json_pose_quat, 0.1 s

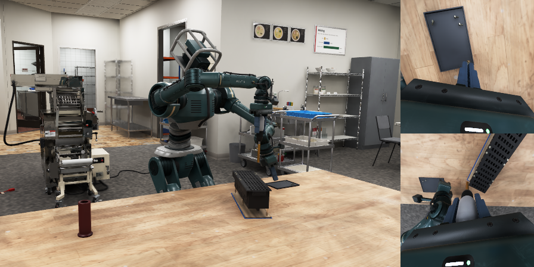R 520 -41 299, -1 -1 -100, 0 -100 1, 35. L 516 107 52, 23 26 -94, 78 -63 1, 2. Base. Camera 1454 -1353 502, -70 70 -14, 71 71 2
{"right": {"position": [0.520, -0.041, 0.299], "rotation": [0.005, 1.000, 0.001, -0.005], "gripper": 0.035}, "left": {"position": [0.516, 0.107, 0.052], "rotation": [0.070, -0.888, -0.424, -0.165], "gripper": 0.002}, "base": [0.000, 0.000, 0.000]}

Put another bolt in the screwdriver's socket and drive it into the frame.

{"right": {"position": [0.539, 0.003, 0.310], "rotation": [0.004, 1.000, 0.001, -0.001], "gripper": 0.000}, "left": {"position": [0.521, 0.092, 0.069], "rotation": [0.089, -0.901, -0.318, -0.281], "gripper": 0.004}}
